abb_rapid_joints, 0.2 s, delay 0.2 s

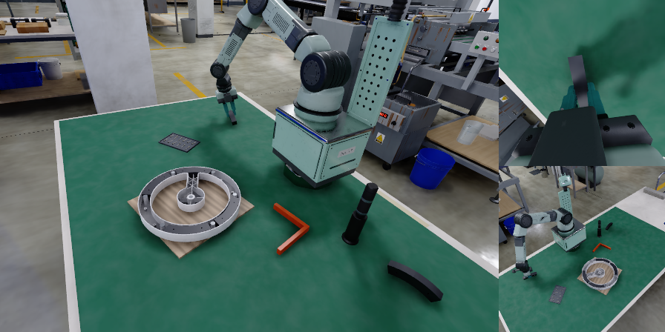R joints 89 60 18 95 -44 42 -115, 66 -510 48, -24 7 -97, 93 -28 -25, 23. Camera 659 572 616, -45 -68 -58, -85 52 6
MoveAbsJ [88.9,60.5,17.6,94.7,-43.7,42.4,-115.3], vmax, fine, tool0;
g_MoveTo 23.0;

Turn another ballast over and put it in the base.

MoveAbsJ [78.3,66.5,13.0,82.9,-43.2,60.3,-112.4], vmax, fine, tool0;
g_MoveTo 0.3;
